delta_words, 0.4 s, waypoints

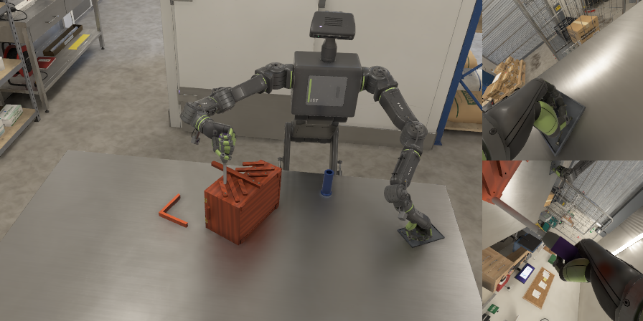R -38 920 1250, 10 13 -99, 99 10 11, 0, tips 35 63 103, 20 37 69, 6 36 69, -9 32 63, -21 38 54. L 684 1332 1283, 3 99 -11, -98 5 18, 0, tips 18 -40 104, 19 -54 106, 6 -44 71, -9 -40 64, -21 -40 57. Base. Camera 2090, 1 60 80, 100 -1 0

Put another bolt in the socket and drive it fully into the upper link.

R right 0 tipaway 0t499502499i501508489m500508490r499510488l500501501 L down 1 tipaway 0t500499500i500502500m500500495r500500495l501499497 B500500500
